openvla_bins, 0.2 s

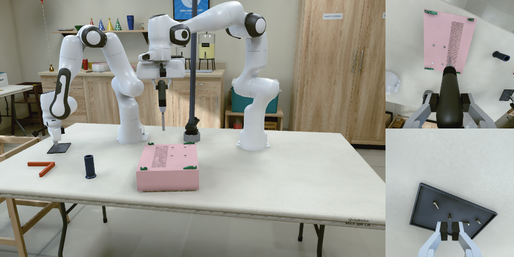R -765 77 1742, 1 96 29, -54 -24 81, 6. L -131 -177 1317, 2 96 27, -98 7 -17, 32. Camera 617, -1 -96 -29

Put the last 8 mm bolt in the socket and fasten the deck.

128 134 130 128 124 127 26 128 128 128 128 128 128 1
